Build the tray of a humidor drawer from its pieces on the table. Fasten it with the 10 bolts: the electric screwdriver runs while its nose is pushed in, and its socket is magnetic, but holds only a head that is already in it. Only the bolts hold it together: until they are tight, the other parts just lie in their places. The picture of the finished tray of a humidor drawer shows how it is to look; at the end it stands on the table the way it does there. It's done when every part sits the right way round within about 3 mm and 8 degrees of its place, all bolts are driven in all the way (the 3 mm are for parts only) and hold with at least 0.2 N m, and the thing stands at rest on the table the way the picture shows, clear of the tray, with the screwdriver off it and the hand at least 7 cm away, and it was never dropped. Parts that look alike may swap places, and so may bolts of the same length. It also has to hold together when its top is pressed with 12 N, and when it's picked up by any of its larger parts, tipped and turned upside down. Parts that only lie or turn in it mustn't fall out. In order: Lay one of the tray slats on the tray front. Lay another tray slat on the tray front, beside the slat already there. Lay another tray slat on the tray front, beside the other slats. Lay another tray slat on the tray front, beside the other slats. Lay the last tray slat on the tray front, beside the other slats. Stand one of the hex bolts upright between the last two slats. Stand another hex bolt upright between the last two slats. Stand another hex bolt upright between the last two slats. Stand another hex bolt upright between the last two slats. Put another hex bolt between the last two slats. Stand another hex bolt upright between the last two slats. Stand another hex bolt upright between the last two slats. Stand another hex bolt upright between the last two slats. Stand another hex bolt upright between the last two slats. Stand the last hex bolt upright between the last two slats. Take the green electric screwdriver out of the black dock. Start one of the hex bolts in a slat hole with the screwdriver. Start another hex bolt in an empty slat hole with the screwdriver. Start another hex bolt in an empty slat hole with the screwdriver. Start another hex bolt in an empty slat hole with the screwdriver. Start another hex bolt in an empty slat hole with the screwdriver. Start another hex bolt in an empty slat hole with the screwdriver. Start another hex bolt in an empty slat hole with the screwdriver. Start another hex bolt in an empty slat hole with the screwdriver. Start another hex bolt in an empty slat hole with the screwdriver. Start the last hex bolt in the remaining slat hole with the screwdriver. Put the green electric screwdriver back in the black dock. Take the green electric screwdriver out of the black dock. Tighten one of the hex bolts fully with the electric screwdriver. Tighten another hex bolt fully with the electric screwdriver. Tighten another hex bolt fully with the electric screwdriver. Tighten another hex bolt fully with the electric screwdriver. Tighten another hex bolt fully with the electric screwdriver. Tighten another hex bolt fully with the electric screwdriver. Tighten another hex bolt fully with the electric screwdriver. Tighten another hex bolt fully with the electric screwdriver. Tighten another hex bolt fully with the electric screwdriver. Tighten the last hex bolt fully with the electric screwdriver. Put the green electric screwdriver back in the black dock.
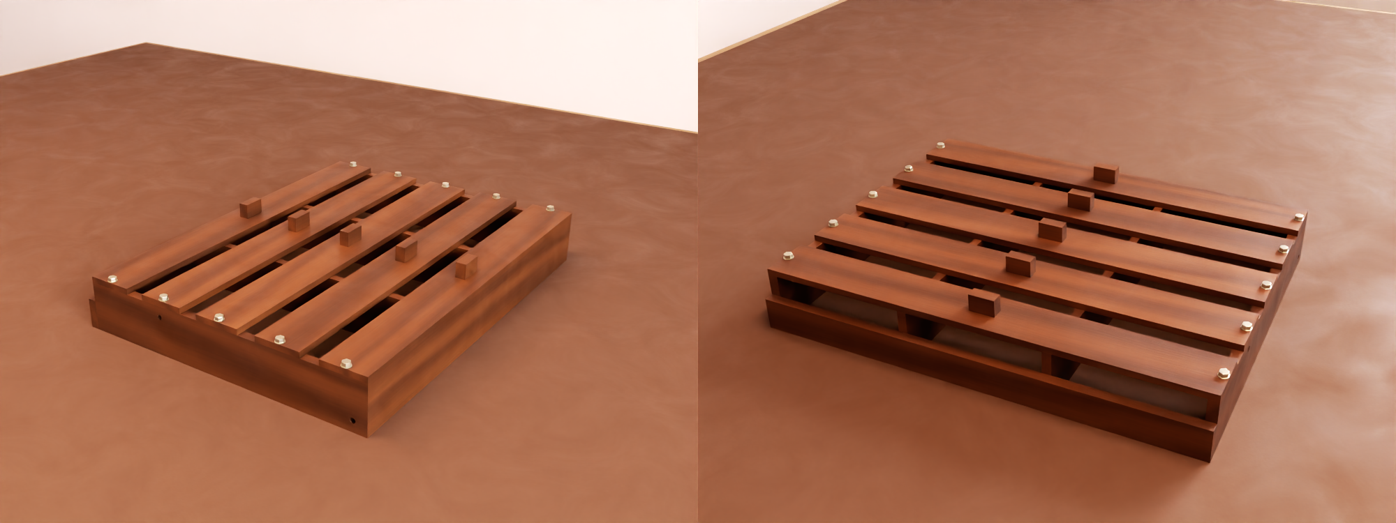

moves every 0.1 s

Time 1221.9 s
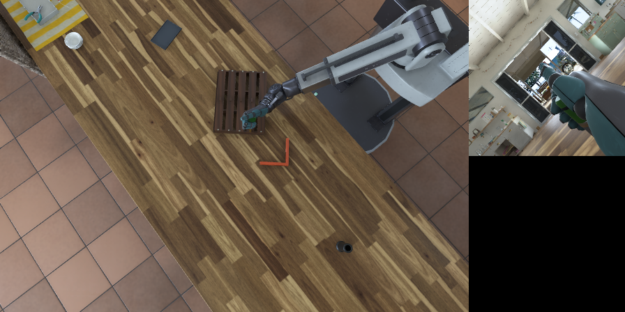C578 R512802341495493400401485506000t566595579i521536576m505533574r489533574l472538574e563804394

hold
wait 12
R499501500
R499499501
R500498501
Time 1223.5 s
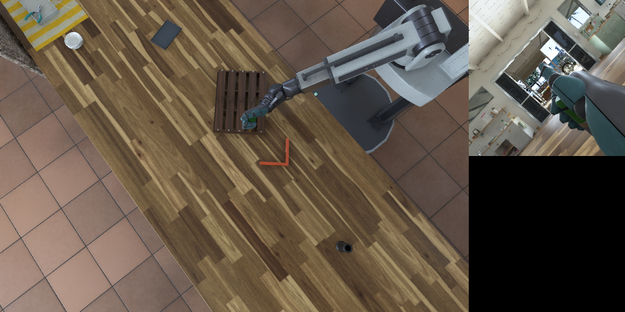C578 R512801341495492400401485506000t566595579i521536576m505533574r489533574l472539574e563803395

R502499499500500501500
R506501496502500504500
R510502493505501507500
R515503490506501509500
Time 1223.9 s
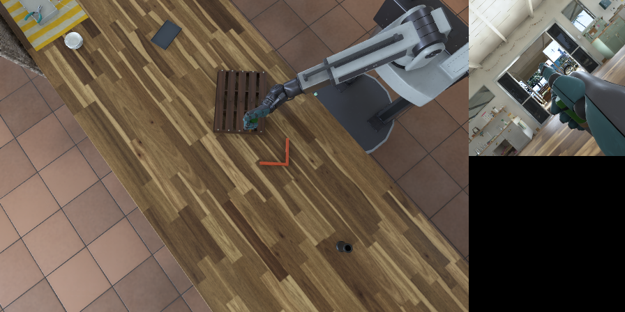C578 R514801340495495400403479506000t566595579i521536576m505533574r489533574l472539574e565804394

R518505489507500511500
R519505489508499512500
R519506488508500512500
R517507489508500512500
